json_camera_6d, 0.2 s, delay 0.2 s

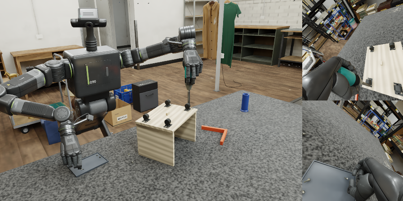R -295 273 952, 7 95 30, 41 25 -88, 2, tips 18 35 107, 18 60 108, 6 43 74, -10 40 66, -21 39 60. L 169 -86 1041, 5 93 37, -9 -36 93, 29, tips 15 -20 124, 24 -63 125, 6 -64 125, -10 -43 56, -22 -42 51. Base. Camera 600, -4 -93 -35
{"right": {"position": [-0.295, 0.273, 0.952], "rotation": [0.908, -0.189, 0.374, 0.413, 0.247, -0.876], "gripper": 0.002, "thumb": [0.018, 0.035, 0.107], "index": [0.018, 0.060, 0.108], "middle": [0.006, 0.043, 0.074], "ring": [-0.010, 0.040, 0.066], "little": [-0.021, 0.039, 0.060]}, "left": {"position": [0.169, -0.086, 1.041], "rotation": [-0.994, 0.082, -0.066, -0.091, -0.360, 0.929], "gripper": 0.029, "thumb": [0.015, -0.020, 0.124], "index": [0.024, -0.063, 0.125], "middle": [0.006, -0.064, 0.125], "ring": [-0.010, -0.043, 0.056], "little": [-0.022, -0.042, 0.051]}, "base": [0.000, 0.000, 0.000]}

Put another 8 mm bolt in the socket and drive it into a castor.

{"right": {"position": [-0.291, 0.275, 0.956], "rotation": [0.900, -0.195, 0.389, 0.429, 0.245, -0.869], "gripper": 0.002, "thumb": [0.017, 0.035, 0.107], "index": [0.018, 0.060, 0.108], "middle": [0.006, 0.044, 0.074], "ring": [-0.010, 0.040, 0.066], "little": [-0.021, 0.039, 0.059]}, "left": {"position": [0.169, -0.081, 1.043], "rotation": [-0.995, 0.080, -0.065, -0.090, -0.361, 0.928], "gripper": 0.014, "thumb": [0.018, -0.047, 0.116], "index": [0.022, -0.051, 0.122], "middle": [0.006, -0.053, 0.120], "ring": [-0.010, -0.043, 0.056], "little": [-0.021, -0.041, 0.051]}, "base": [0.000, 0.000, 0.000]}
